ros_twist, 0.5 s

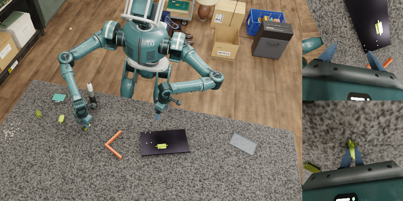R 535 -242 23, 0 -1 -100, 32 95 -1, 13. L 422 209 170, 0 0 -100, 95 -31 0, 92. Base. Camera 1269 308 1359, -61 -12 -79, -23 97 3

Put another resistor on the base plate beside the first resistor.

right_twist: {linear: {x: -0.023, y: 0.115, z: 0.114}, angular: {x: 0.00, y: 0.00, z: 0.00}}
right_gripper: {position: 0.000}
left_twist: {linear: {x: 0.000, y: 0.000, z: 0.000}, angular: {x: 0.00, y: 0.00, z: 0.00}}
left_gripper: {position: 0.092}
cmd_vel: {linear: {x: 0.000, y: 0.000}, angular: {z: 0.000}}
